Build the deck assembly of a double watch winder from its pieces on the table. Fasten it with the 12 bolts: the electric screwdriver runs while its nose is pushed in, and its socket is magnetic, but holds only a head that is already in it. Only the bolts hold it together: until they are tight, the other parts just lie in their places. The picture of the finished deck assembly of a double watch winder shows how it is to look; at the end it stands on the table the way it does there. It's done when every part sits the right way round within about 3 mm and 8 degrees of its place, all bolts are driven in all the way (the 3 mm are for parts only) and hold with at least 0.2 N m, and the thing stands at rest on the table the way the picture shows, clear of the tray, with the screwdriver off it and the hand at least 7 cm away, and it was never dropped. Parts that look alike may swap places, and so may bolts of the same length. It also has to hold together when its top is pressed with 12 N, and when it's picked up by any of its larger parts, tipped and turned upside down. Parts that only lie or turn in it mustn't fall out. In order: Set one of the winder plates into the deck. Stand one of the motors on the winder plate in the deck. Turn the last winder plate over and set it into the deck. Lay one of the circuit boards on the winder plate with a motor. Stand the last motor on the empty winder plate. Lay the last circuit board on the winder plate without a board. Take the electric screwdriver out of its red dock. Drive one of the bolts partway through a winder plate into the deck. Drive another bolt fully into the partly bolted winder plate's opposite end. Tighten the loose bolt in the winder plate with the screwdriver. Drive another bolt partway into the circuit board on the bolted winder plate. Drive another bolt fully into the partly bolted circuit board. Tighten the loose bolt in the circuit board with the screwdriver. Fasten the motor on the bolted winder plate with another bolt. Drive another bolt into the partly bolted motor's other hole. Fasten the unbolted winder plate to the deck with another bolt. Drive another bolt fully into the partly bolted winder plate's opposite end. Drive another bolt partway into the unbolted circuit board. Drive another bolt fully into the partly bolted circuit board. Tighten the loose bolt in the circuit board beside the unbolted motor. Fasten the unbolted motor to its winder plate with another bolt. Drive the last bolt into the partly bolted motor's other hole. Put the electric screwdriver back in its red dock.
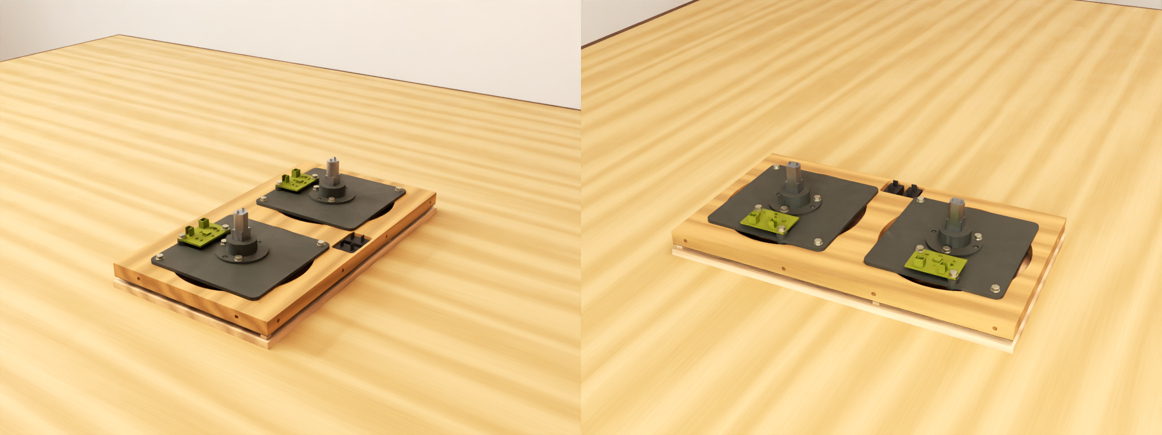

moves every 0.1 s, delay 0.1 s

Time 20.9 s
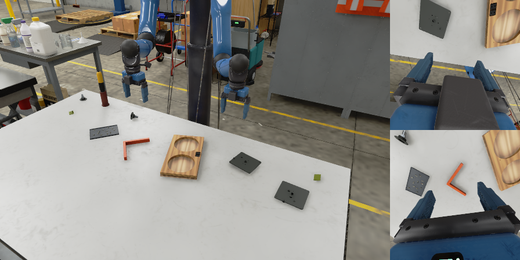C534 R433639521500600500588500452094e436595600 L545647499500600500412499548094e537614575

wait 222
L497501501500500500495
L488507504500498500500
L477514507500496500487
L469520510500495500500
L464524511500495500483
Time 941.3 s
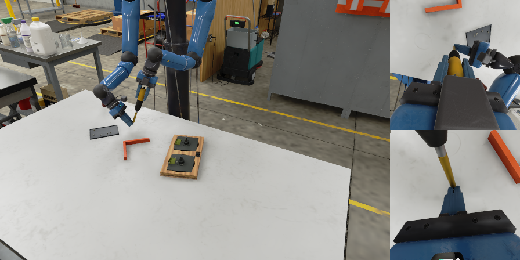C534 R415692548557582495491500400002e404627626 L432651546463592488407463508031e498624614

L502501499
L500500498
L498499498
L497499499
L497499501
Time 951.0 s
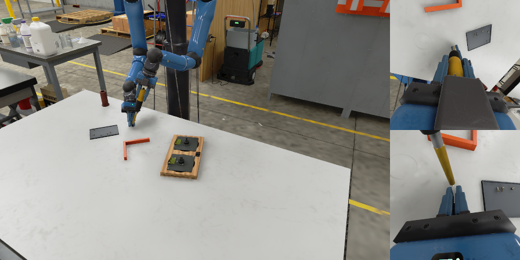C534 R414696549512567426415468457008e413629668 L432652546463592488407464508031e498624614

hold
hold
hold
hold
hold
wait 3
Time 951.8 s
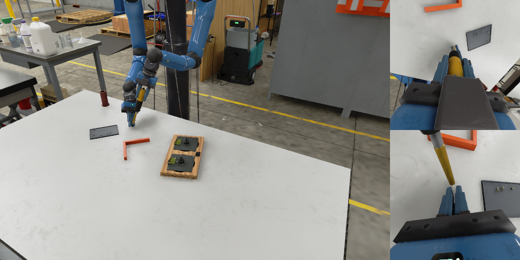C534 R414696549512567426415468457008e413629668 L432652546463592488407464508031e498624614

hold
hold
hold
hold
hold
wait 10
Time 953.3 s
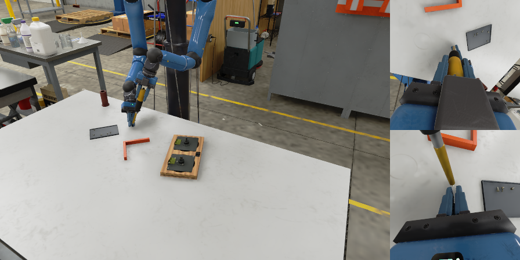C534 R414696549512567426415468457008e413629668 L432652546463592488407464508031e498624614

hold
hold
hold
hold
hold
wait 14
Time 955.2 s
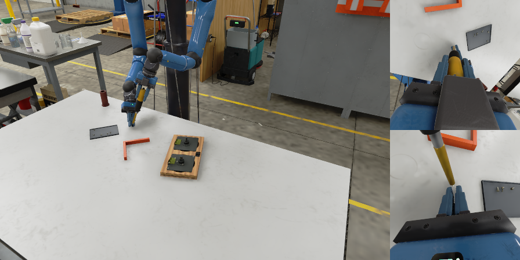C534 R414696549512567426415468457008e413629668 L432652546463592488407464508031e498624614

hold
hold
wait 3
R499494506 L505492499
R497486514 L512483497500499499500
R505482511500499500500 L524483492500497497500
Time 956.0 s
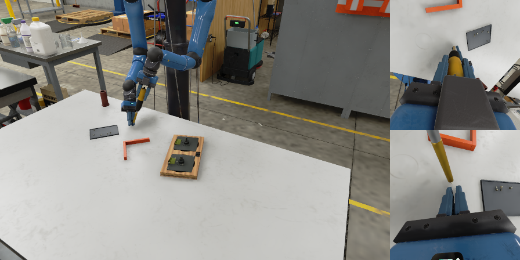C534 R414694551512567426415468457008e413629669 L433650545463592489407464508031e498624614

R517482498501497499500 L537491486500494495500
R530487487502494497500 L545497481501493494500
R541494481503492496500 L548498479501492493500
R547499479503492495500 L549497479501492493500
R547499477503492495500 L550498480501492493500
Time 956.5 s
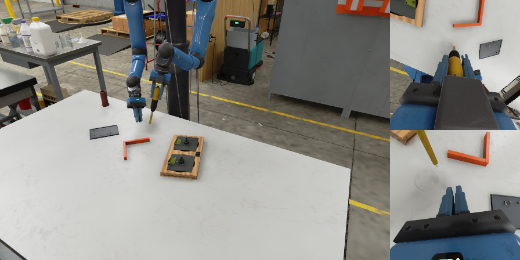C534 R431687545523568431419475448008e410630664 L458646535476596486403475495031e503623609

R547500478503491495500 L550498481501491492500
R548500479503491495500 L551498481501491492500
R547500479503491495500 L550497480501492493500
R547499478503491495500 L550497480501492493500
R547498478503491495500 L548497481500492493500
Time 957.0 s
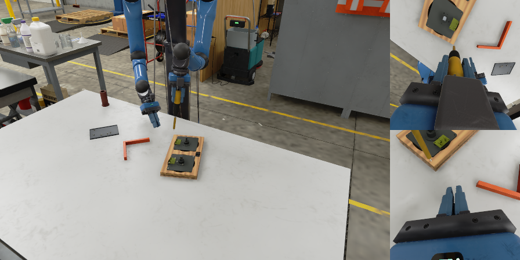C534 R454687534539569439426484435008e412631648 L483645525490598486403488480031e507622605

R547498479503491495500 L544497482500493493500
R547497479503491495500 L535497485501494494500
R547496479503491496500 L525498490501496496500
R545497480503492496500 L517498494500498497500
R543498481503492495500 L512499496500498498500
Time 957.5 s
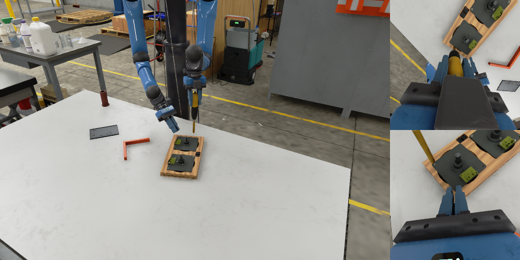C534 R483686521555568452438495422008e423625622 L503645517503599486405499470031e512619598

R535498484502493496500 L507500498500498499500
R525498488502495497500 L504502499
R513498494 L502503500
R504498498 L500503500500500499500
L499502501
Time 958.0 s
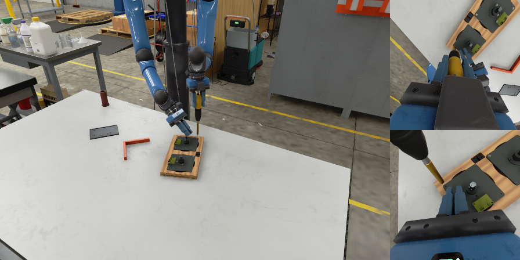C534 R495686516561567458444500417008e430618609 L506646516504599487405500468031e513619598

L499501501
hold
hold
L500499501
hold
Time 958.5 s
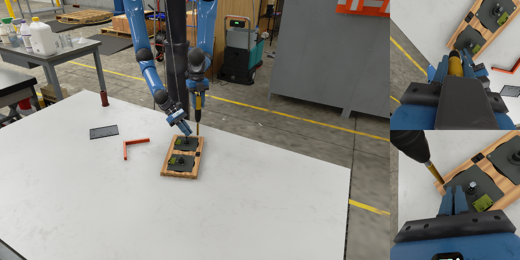C534 R495686516561567458444500417008e430618609 L506647516505599487405500468031e513619598

hold
hold
hold
hold
hold
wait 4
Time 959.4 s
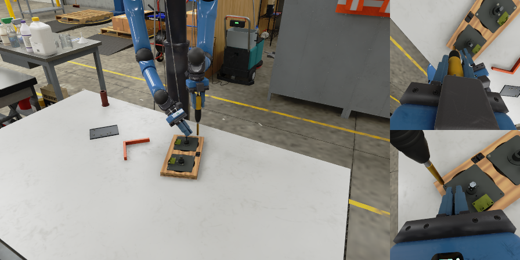C534 R495686516561567458444500417008e430618609 L505647516505599487405500468031e513619598

hold
hold
hold
hold
hold
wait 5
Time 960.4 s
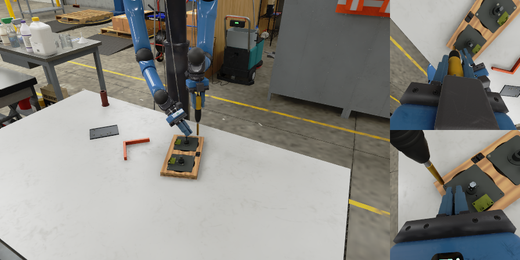C534 R495686516561567458444500417008e430618609 L505647516505599487405500468031e513619598

hold
hold
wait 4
L499500500
L498502499
L498503499
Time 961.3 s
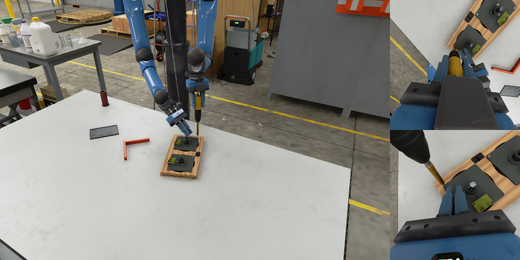C534 R495686516561567458444500417008e430618609 L505648516505599487405500468031e513619598

L499502500
L500502501
L501501501
L501501501
hold
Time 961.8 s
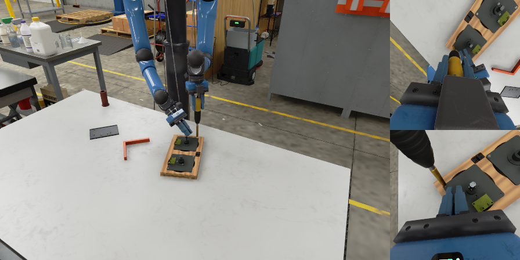C534 R495686516561567458444500417008e430618609 L505650516505599487405500468031e512619598

L500500501
L500500501
L500501501
L500501500
hold
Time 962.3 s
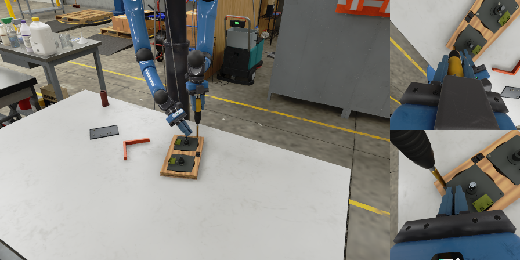C534 R495686516561567458444500417008e430618609 L505650516505599486405500468031e513619599

hold
hold
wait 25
L499500501
L498499501
hold
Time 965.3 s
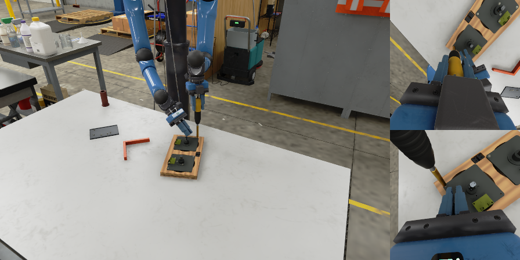C534 R495686516561567458444500417008e430618609 L505650516505599486405500468031e513619599

L499498500
hold
hold
L500499500
L501500500
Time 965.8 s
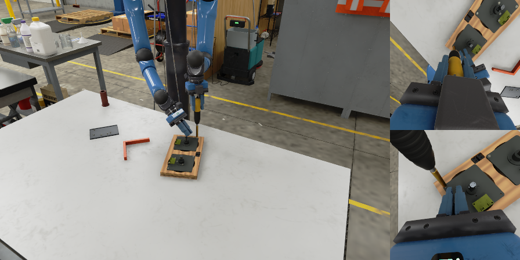C534 R495686516561567458444500417008e430618609 L505650516505599487405500468031e512619599

hold
hold
hold
hold
hold
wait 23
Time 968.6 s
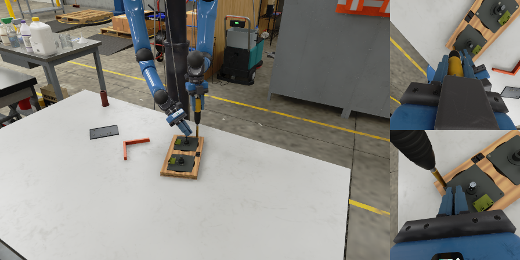C534 R495686516561567458444500417008e430618609 L505650516505599487405500468031e512619599

hold
L501499500
L502499500
L501499500
L500500500
L500501500
hold
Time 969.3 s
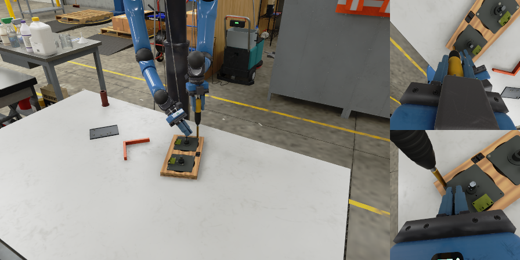C534 R495686516561567458444500417008e430618609 L505651516505599487405500468031e513619599

hold
L500499501
hold
hold
hold
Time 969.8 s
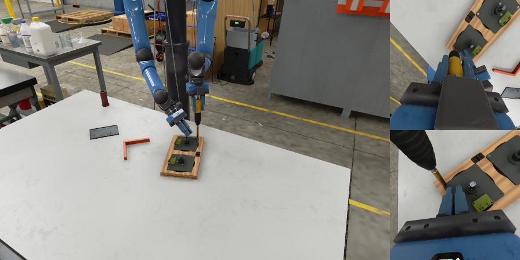C534 R495686516561567458444500417008e430618609 L505651516505599487405500468031e513619599

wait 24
L499499500
L498499501
L498499501
L499499500
L500499499
L501499499
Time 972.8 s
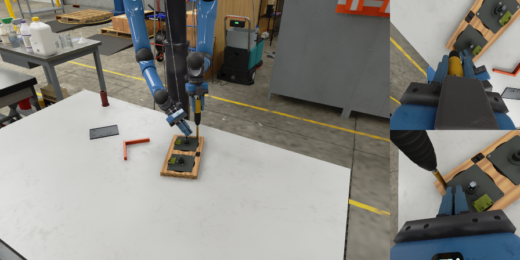C534 R495686516561567458444500417008e430618609 L505652516505599487405501468031e512619599

L501499500499500501500
L501498501
L501499502
L500499502
L499499502
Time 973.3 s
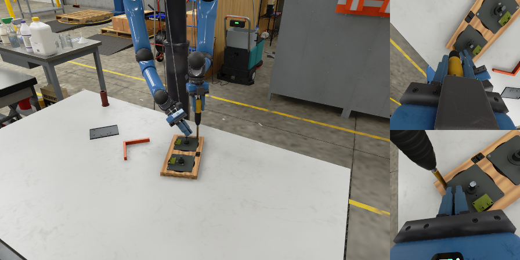C534 R495686516561567458444500417008e430618609 L505651516504599486405500468031e513620599

L499500500
hold
hold
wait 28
R500504500 L499501500
R500510500500499500500 L499503501
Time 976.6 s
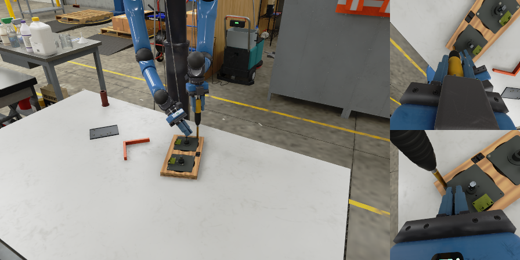C534 R495686516561567458444500417008e430618609 L505652516505599486405500468031e513620599

R500511499 L499504502
R500508498 L499505502
R501507499 L499505501
R501506500
R500505501
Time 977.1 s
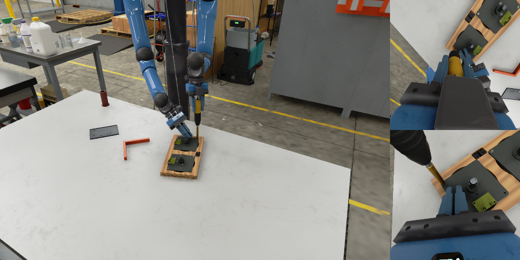C534 R496690515562567458444500417008e431615605 L505652516505599485405500468031e513620600

hold
hold
hold
L500504500
hold
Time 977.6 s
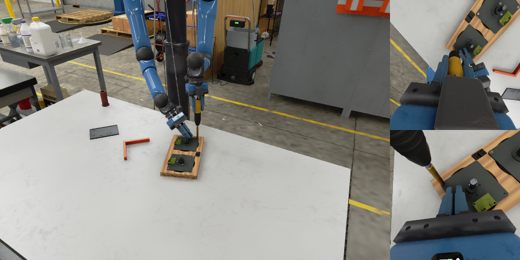C534 R496690515562566458444499417008e431615605 L505652516505599485405500468031e513620600

L500504500
L500505500
hold
hold
hold
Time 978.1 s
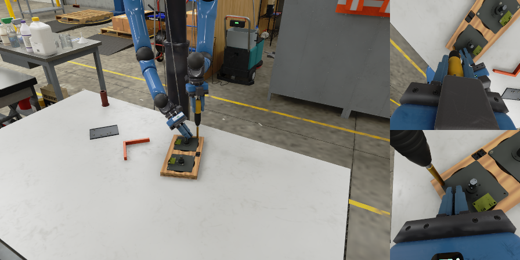C534 R496690515562566458444499417008e431615605 L505653516505599485405500468031e513620600

hold
hold
hold
hold
hold
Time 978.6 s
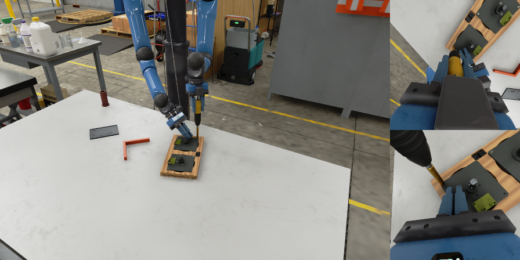C534 R496690515562566458444499417008e431615605 L505653516505599485405500468031e513620600

hold
L499505500
L499504500
L500502500
L500500500
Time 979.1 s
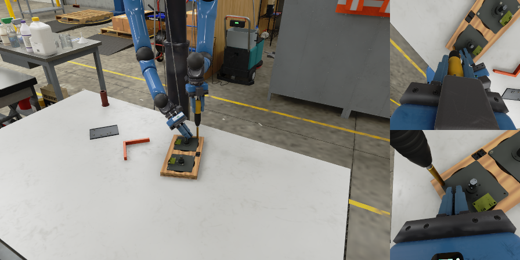C534 R496690515562566458444499417008e431615605 L505653516505599485405500468031e513620600

L500500499
L500500499
hold
hold
hold
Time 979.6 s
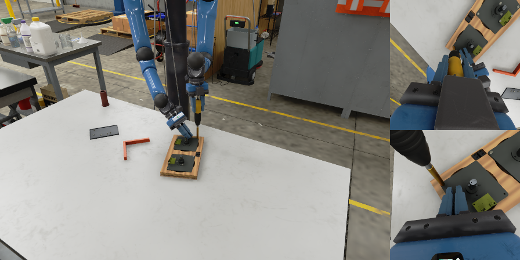C534 R496690515562566458444500417008e431615605 L505652516505599486405500468031e513620600

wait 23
L500501500
L500502500
L499504501
L499505500
L500505500
hold
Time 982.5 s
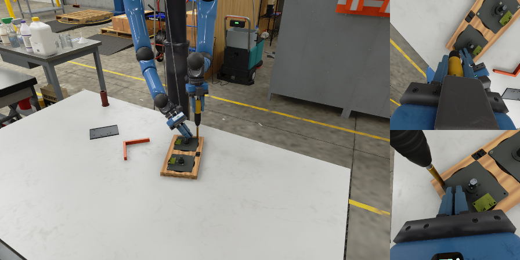C534 R496690515562566458444499417008e431615605 L505653516505599485405500468031e513620600

hold
L499505500
hold
hold
L500504499
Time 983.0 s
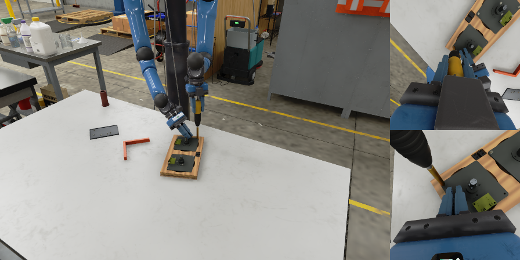C534 R496690515562566458444499417008e431615605 L505653516505599485405500468031e513620600

hold
L500504500
hold
hold
L500505500
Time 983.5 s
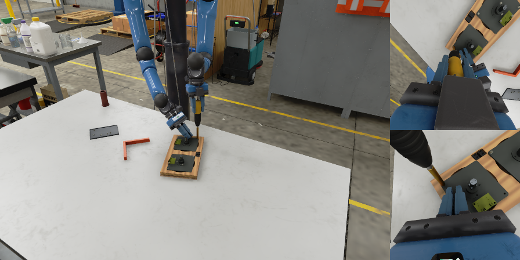C534 R496690515562566458444499417008e431615605 L505653516505599485405500468031e513620600

hold
hold
hold
L499504500
hold
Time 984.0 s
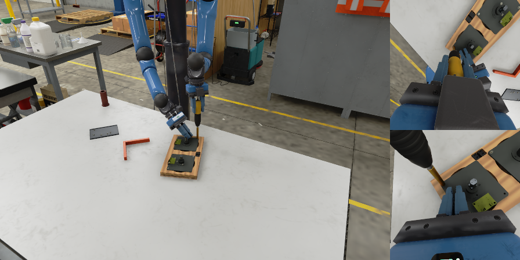C534 R496690515562566458444499417008e431615605 L505653516505599485406500467031e513620600

hold
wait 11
L500502500
L500500500
L500500499
L500501499
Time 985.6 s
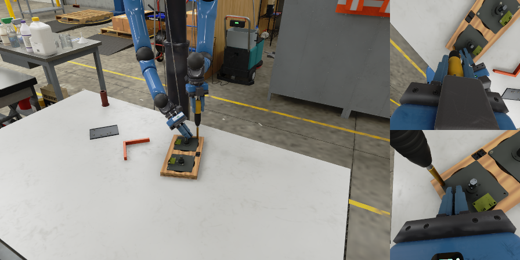C534 R496690515562566458444500417008e431615605 L505653516505599485405500468031e513620600

hold
L500501500
hold
hold
hold
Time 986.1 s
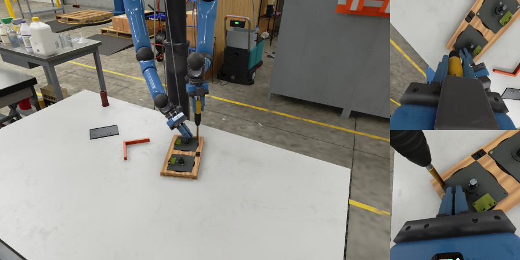C534 R496690515562566458444500417008e431615605 L505653516505599485405500468031e513620600

hold
hold
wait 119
L500499499
L500493500
L500485501
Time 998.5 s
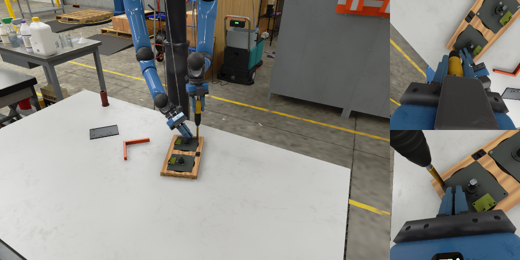C534 R496690515562566458444500417008e431615605 L505652516505599486405500468031e513620600

L501475503498500501500
L506471505495500501500
L516475508493500500500
R500500503 L523483507492500500500
R500489503 L523492505494501500500
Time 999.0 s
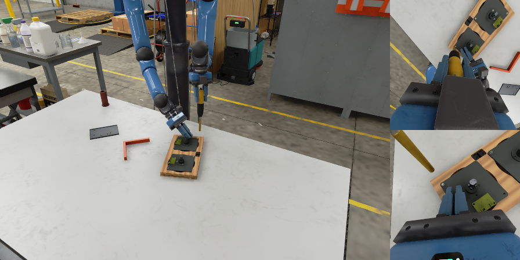C534 R496690515562566458444500417008e431615605 L510640519504597478405496468031e514621601

R495480501498498503500 L517497503496501500500
R483482503493492508500 L507499502
R469489505488485513500
R457497507484480517500
R451502509483477519500
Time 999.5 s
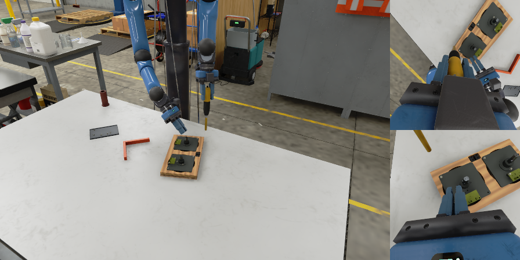C534 R483683517557571459465476410008e424622615 L516639520503596473405495470031e517623606

R450503510483476520500
R450503509483476520500
R451504509484475520500
R450504509485474520503
R449504510486474520500
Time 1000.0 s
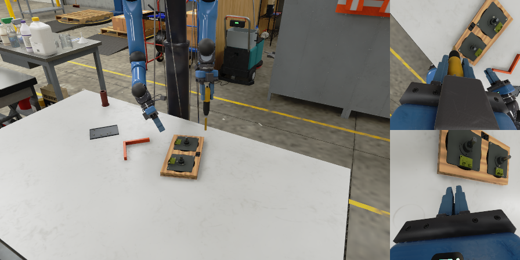C534 R455685522548578460522446419008e416626624 L516639520503596473405495469031e517623606

R449503510487474519500
R451503508488474519500
R452504508489473519500
R452503509490473518500
R452502510492473517500
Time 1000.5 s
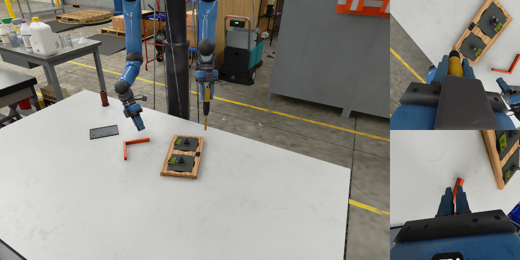C534 R428687528538585464574448458011e410628628 L516639520503596473405495470031e517623606

R451503510493472517500
R451503509493472516500
R451504509493472515500
R451504509494471515500
R451504510495471515500
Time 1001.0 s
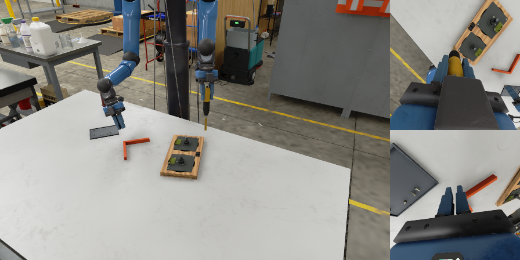C534 R401689533530591470595472511011e404627627 L516639520503596473405495470031e517623606

R451504511496471514500
R452502511497471512500
R453501510498471511500
R454502510498472511500
R460504509498476509500
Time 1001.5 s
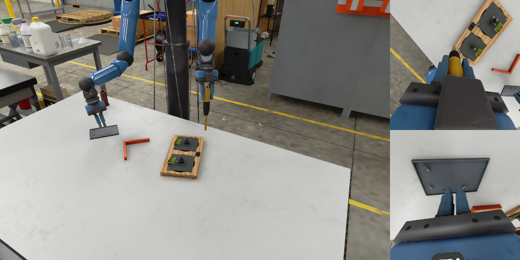C534 R377690538524595478581493558011e398625623 L516639520503596473405495470031e517623606

R474506506499484506500
R486506503500491504500
R495503501
hold
hold
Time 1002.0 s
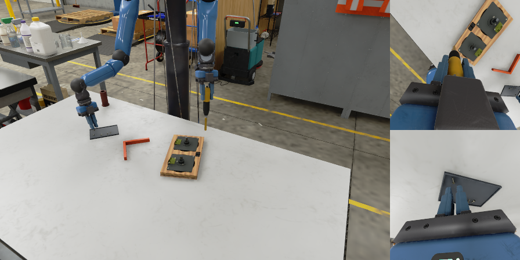C534 R366693540520596482567500574011e393623620 L516639520503596473405495469031e517623606

hold
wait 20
R500502501499499500500
R500506500
R500507500
R500506500
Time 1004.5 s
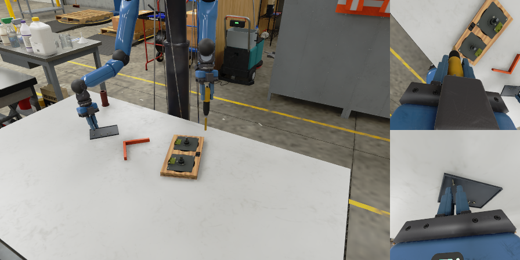C534 R366694540520596481567500574011e393623620 L516639520503596473405495469031e517623606

R500505500
R499504500
R500503500
R500502500
hold
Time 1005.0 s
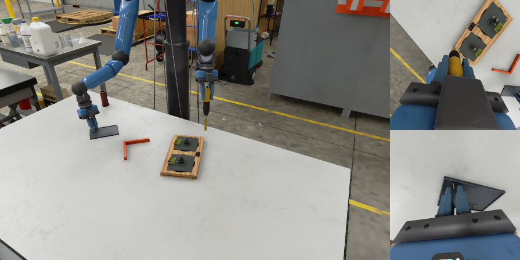C534 R366697540520596481567500574011e393622619 L516639520503596473405495469031e517623606

hold
R500499501500499500497
hold
hold
hold
R500500500500500500497
